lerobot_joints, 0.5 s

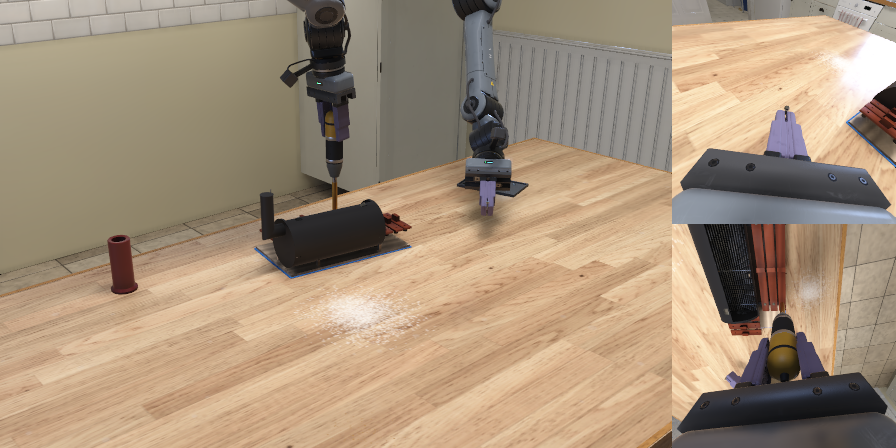R joints 63 53 -115 123 -48 -34 57, 244 -203 218, 0 12 -99, -100 0 0, 35. L joints 22 13 -80 42 15 20 -140, 472 10 68, 59 -68 -42, -76 -65 -1, 2. Torso joints 665. Base. Camera 1435 -1183 647, -71 59 -38, 64 77 -1
{"right_j1.pos": 62.6, "right_j2.pos": 53.2, "right_j3.pos": -114.9, "right_j4.pos": 122.7, "right_j5.pos": -48.3, "right_j6.pos": -34.3, "right_j7.pos": 56.7, "right_grip.pos": 38, "left_j1.pos": 22.3, "left_j2.pos": 13.1, "left_j3.pos": -80.1, "left_j4.pos": 41.9, "left_j5.pos": 14.7, "left_j6.pos": 20.1, "left_j7.pos": -139.9, "left_grip.pos": 2, "t1.pos": 665.3, "forward.pos": 0.0, "left.pos": 0.0, "turn_left.pos": 0.0}

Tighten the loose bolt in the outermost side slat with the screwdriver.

{"right_j1.pos": 62.2, "right_j2.pos": 52.8, "right_j3.pos": -115.0, "right_j4.pos": 122.2, "right_j5.pos": -47.9, "right_j6.pos": -34.8, "right_j7.pos": 56.5, "right_grip.pos": 0, "left_j1.pos": 22.3, "left_j2.pos": 13.2, "left_j3.pos": -80.1, "left_j4.pos": 42.1, "left_j5.pos": 14.7, "left_j6.pos": 20.1, "left_j7.pos": -139.9, "left_grip.pos": 0, "t1.pos": 665.1, "forward.pos": 0.0, "left.pos": 0.1, "turn_left.pos": 0.0}
